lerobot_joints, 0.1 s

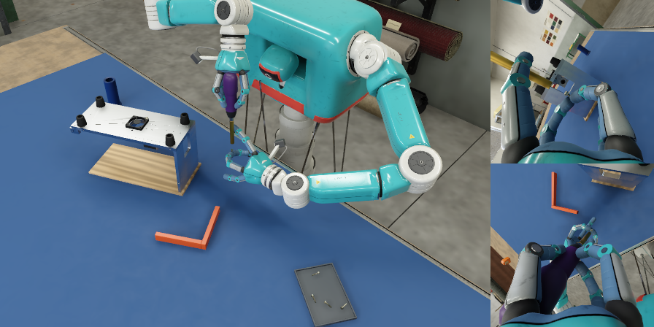R joints 104 16 -56 89 -101 91 98, 422 117 281, 32 28 -91, -95 11 -30, 24, tips 0 -22 121, 16 0 118, 0 15 118, -20 0 120. L joints 38 61 -53 105 -13 38 150, 429 118 127, 8 -100 0, -97 -8 -23, 0, tips 0 5 110, 75 0 122, 0 -5 111, -75 0 122. Torso joints 352. Base. Camera 1054 800 910, -53 -53 -66, -71 70 1
{"right_j1.pos": 104.1, "right_j2.pos": 16.2, "right_j3.pos": -56.3, "right_j4.pos": 89.0, "right_j5.pos": -100.7, "right_j6.pos": 91.1, "right_j7.pos": 97.7, "right_grip.pos": 19, "right_thumb_x.pos": 0.0, "right_thumb_y.pos": -21.7, "right_thumb_z.pos": 120.6, "right_index_x.pos": 16.3, "right_index_y.pos": 0.0, "right_index_z.pos": 117.8, "right_middle_x.pos": 0.0, "right_middle_y.pos": 15.4, "right_middle_z.pos": 118.4, "right_ring_x.pos": -20.3, "right_ring_y.pos": 0.0, "right_ring_z.pos": 120.2, "left_j1.pos": 38.4, "left_j2.pos": 60.6, "left_j3.pos": -53.2, "left_j4.pos": 105.2, "left_j5.pos": -12.6, "left_j6.pos": 38.0, "left_j7.pos": 150.3, "left_grip.pos": 0, "left_thumb_x.pos": 0.0, "left_thumb_y.pos": 5.3, "left_thumb_z.pos": 110.5, "left_index_x.pos": 75.2, "left_index_y.pos": 0.0, "left_index_z.pos": 121.9, "left_middle_x.pos": 0.0, "left_middle_y.pos": -5.2, "left_middle_z.pos": 110.6, "left_ring_x.pos": -75.2, "left_ring_y.pos": 0.0, "left_ring_z.pos": 121.7, "t1.pos": 352.0, "forward.pos": 0.0, "left.pos": 0.0, "turn_left.pos": 0.0}

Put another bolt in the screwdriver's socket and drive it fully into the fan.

{"right_j1.pos": 103.8, "right_j2.pos": 16.3, "right_j3.pos": -56.4, "right_j4.pos": 89.3, "right_j5.pos": -100.9, "right_j6.pos": 90.9, "right_j7.pos": 97.7, "right_grip.pos": 7, "right_thumb_x.pos": -1.0, "right_thumb_y.pos": 4.1, "right_thumb_z.pos": 103.6, "right_index_x.pos": -2.7, "right_index_y.pos": -11.0, "right_index_z.pos": 105.9, "right_middle_x.pos": -6.0, "right_middle_y.pos": 0.4, "right_middle_z.pos": 109.9, "right_ring_x.pos": 12.6, "right_ring_y.pos": -10.0, "right_ring_z.pos": 96.1, "left_j1.pos": 38.4, "left_j2.pos": 60.6, "left_j3.pos": -53.2, "left_j4.pos": 105.2, "left_j5.pos": -12.6, "left_j6.pos": 38.0, "left_j7.pos": 150.3, "left_grip.pos": 0, "left_thumb_x.pos": 0.0, "left_thumb_y.pos": 0.4, "left_thumb_z.pos": 106.9, "left_index_x.pos": 75.6, "left_index_y.pos": 0.0, "left_index_z.pos": 121.6, "left_middle_x.pos": 0.0, "left_middle_y.pos": 3.8, "left_middle_z.pos": 103.6, "left_ring_x.pos": -75.1, "left_ring_y.pos": 0.0, "left_ring_z.pos": 121.7, "t1.pos": 352.1, "forward.pos": 0.0, "left.pos": 0.0, "turn_left.pos": 0.0}
